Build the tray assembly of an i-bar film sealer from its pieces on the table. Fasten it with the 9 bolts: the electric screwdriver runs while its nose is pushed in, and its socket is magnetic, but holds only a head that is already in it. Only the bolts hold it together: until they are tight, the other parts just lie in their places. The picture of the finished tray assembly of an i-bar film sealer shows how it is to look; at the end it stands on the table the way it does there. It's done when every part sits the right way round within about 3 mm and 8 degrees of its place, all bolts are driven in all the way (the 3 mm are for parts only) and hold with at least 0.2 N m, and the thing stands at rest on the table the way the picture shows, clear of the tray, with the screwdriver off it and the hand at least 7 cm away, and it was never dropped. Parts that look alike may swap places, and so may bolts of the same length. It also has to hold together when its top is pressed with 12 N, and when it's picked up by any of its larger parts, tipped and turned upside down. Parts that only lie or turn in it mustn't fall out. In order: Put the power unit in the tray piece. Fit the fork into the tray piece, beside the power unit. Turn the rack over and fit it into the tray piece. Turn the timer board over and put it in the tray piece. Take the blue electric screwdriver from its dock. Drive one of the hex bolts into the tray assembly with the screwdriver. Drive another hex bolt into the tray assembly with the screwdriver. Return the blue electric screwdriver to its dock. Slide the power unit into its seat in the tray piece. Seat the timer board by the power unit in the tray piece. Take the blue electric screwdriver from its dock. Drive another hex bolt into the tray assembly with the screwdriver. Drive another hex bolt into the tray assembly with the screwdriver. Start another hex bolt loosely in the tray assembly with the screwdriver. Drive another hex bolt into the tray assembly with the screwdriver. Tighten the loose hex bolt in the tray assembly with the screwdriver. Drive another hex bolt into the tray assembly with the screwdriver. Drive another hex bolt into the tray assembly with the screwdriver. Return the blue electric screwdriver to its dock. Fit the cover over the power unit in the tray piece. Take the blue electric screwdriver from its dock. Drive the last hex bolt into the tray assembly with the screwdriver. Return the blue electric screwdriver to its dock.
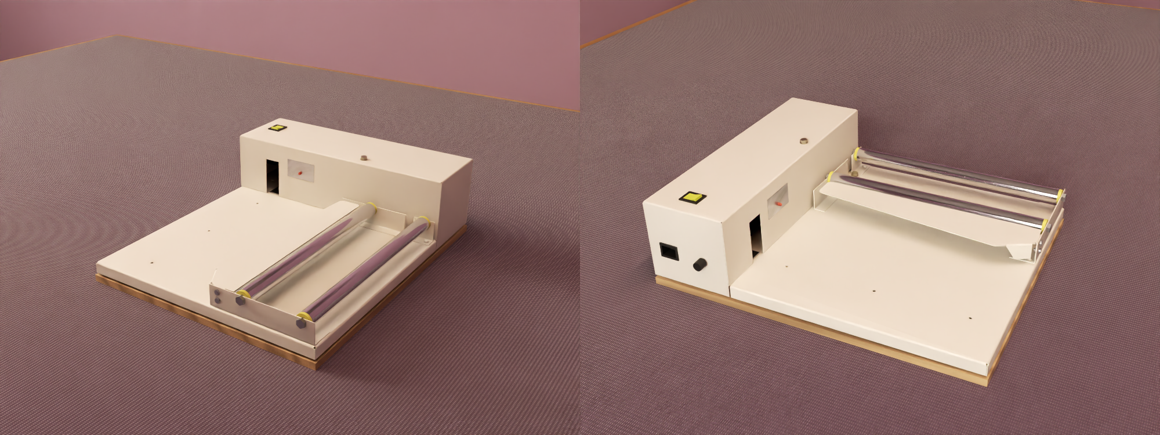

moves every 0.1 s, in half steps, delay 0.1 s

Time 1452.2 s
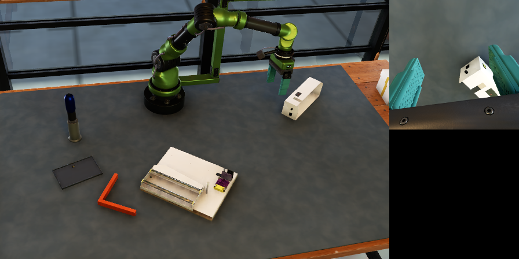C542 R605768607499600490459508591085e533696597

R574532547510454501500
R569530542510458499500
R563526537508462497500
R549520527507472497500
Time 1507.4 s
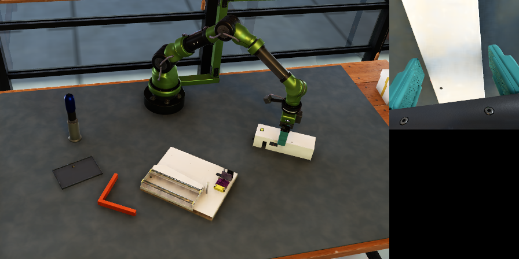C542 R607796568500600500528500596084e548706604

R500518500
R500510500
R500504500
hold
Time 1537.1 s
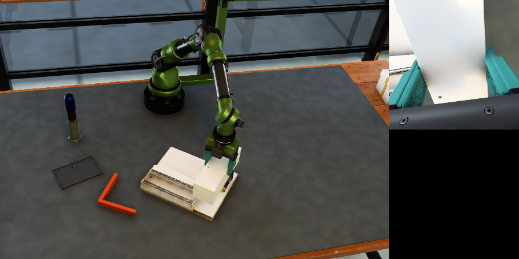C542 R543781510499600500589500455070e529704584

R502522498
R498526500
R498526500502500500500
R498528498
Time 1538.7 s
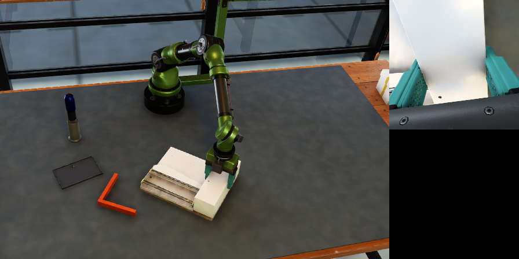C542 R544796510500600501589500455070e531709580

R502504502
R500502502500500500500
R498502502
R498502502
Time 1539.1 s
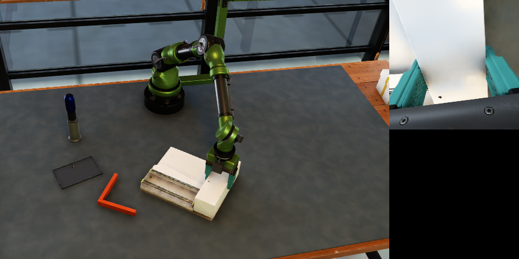C542 R544796510499600500589500455070e531709580

R496502501
R496502501500502500500
R496504501
R498506502
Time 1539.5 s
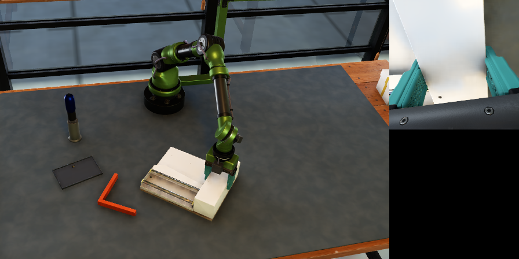C542 R544797510500600499589499455070e531708580

hold
R498502502
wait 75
R498502502502500500514
R498504502502500500509
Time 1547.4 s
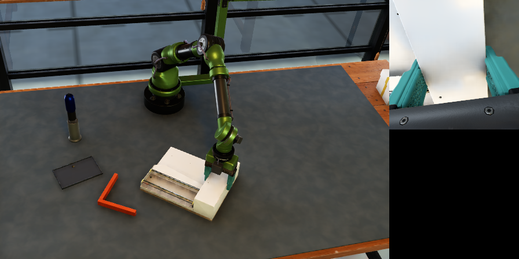C542 R544798510500600499589500455070e531709580

hold
hold
R500500500
hold
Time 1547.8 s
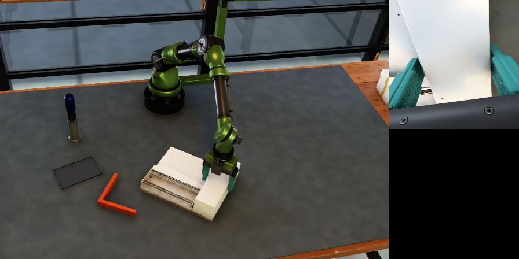C542 R543798510500600500589500455079e531709580

hold
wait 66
R500496500
R500488502
R500480502
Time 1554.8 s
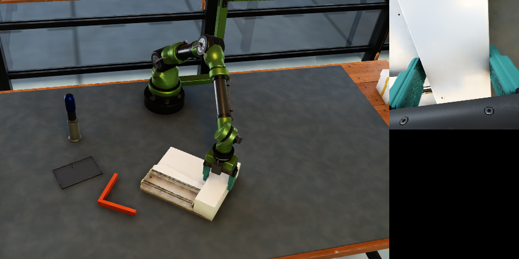C542 R543797510500600500589500455079e531708580

R502470502
R500460500
R496452501
R489450505502496502481
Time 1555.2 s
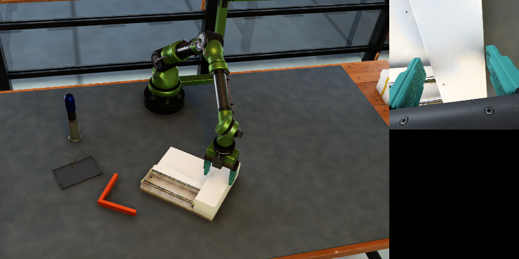C542 R543789511500600500589500455079e530705583

R477452509503492505500
R460460514505486509500
R442466524508480513500
R429470532510474516500
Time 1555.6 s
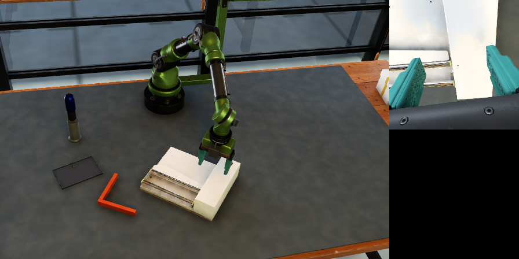C542 R534779514493600503593507465065e526700586

R420476537514472516500
R416478539516470516500
R413480540516468516500
R411484542518468517500
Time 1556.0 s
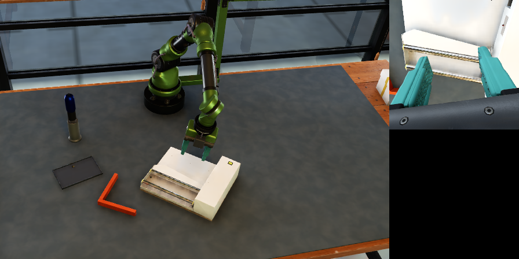C542 R516774522480597510597521489060e521694590

R412488540520468517500
R413488540522470515500e488488512
R413488542522470515500
R413488542522470515500
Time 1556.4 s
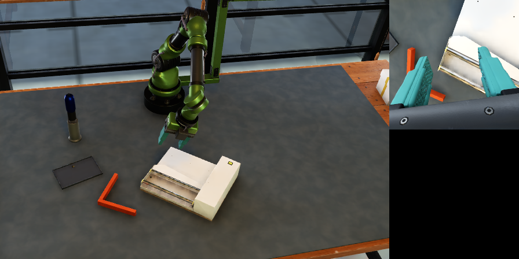C542 R497771531465592518593532516060e517691593

R412492540524470514500
R412498540524470514500
R410500540527472512500
R409498542527474512500
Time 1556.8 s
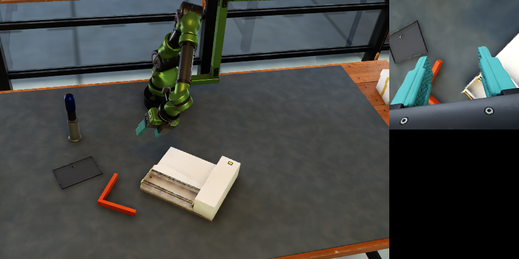C542 R477770540452584525583535542060e512689595

R410498540527474512500
R412500540529474510500
R415504541531476510500
R417508541531476510500
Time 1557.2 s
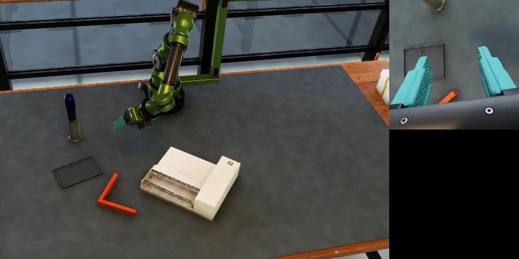C542 R457771549440573532570530565060e509688595

R416508539531478508500
R416508539531480508500
R416510539531480508500
R420510539531480508500
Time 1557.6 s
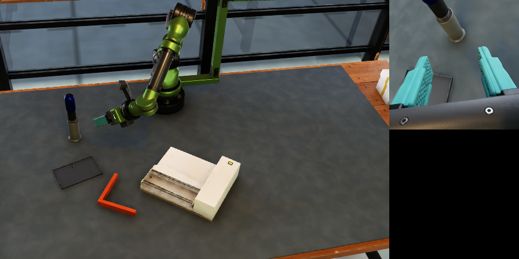C542 R438773558430561537557516581060e507690590

R428510534527484506500
R439508528523488505500
R454506522520490505500
R470504512512492502500
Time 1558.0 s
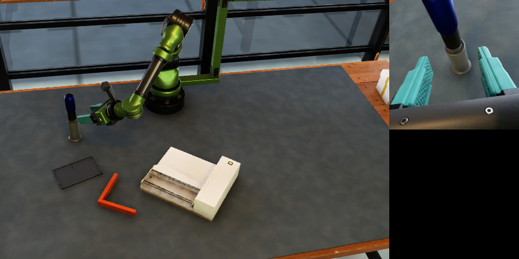C542 R425774564423550540548502588060e505693585

R487502504506496501500
hold
hold
hold
hold
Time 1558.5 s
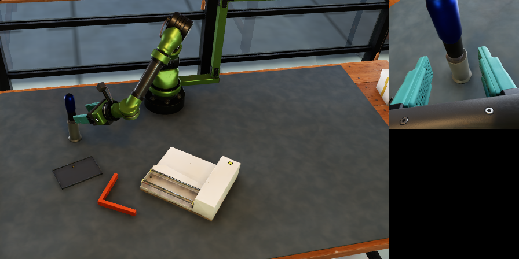C542 R423775565422549540546500589060e505694584

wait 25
R500502500
R493504503
R485508508
R476514513
R470520514
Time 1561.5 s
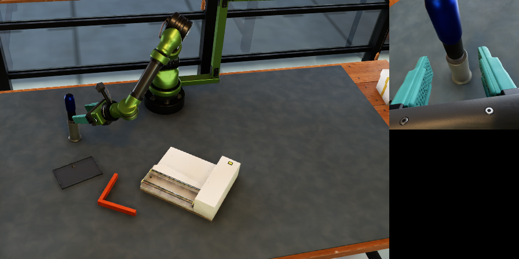C542 R421776566422549540546500589060e504695583

R467522516
R471522516
R474518512
R478514511498500500500
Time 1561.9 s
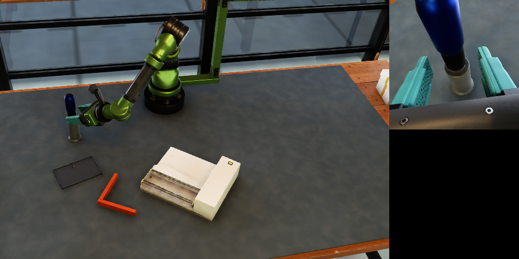C542 R414781569422549540546500589060e501697579

R483510508
R489506507
R493504503
hold
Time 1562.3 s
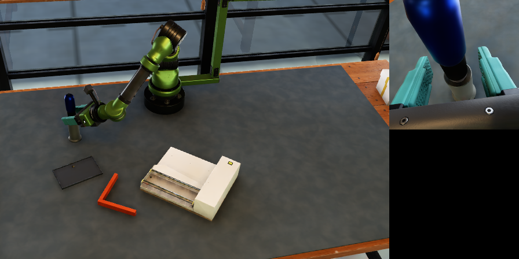C542 R411783571423549540546501589060e499698578

hold
R500500500500500500460
R500500500500500500460
R500500500500500500460
hold
R500500500500500500460
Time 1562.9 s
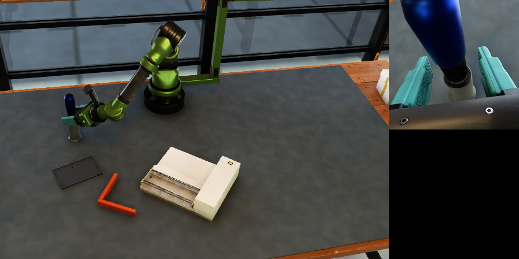C542 R410783571423549540546501589050e499698578

R500500500500500500460
R500500500500500500470
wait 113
R500498500
R500490500
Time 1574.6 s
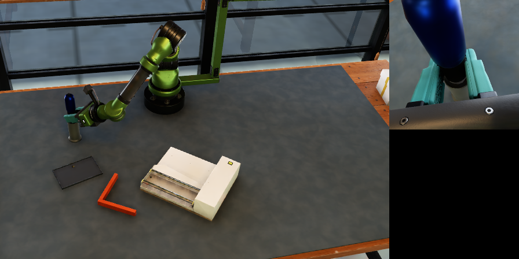C542 R410783571423549540546500589030e499698578

R500480500
R500468500
R500456500
R500448498
